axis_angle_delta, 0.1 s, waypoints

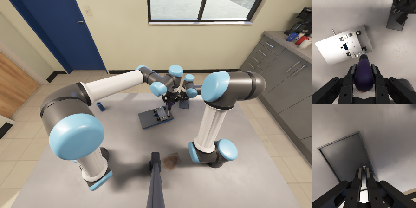R 583 -279 788, 0 0 -100, 50 87 0, 8. L 384 -115 1002, 1 -1 -100, 0 -100 1, 34. Camera -86 -1 1616, 60 -1 -80, -1 -100 0

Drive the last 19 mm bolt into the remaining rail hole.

right position: 0.0 0.0 0.0; rotation: 0.07 0.09 0.99 0.5; gripper: 0.9
left position: 0.0 0.0 -0.6; rotation: 0.29 0.94 0.17 0.1; gripper: 2.5
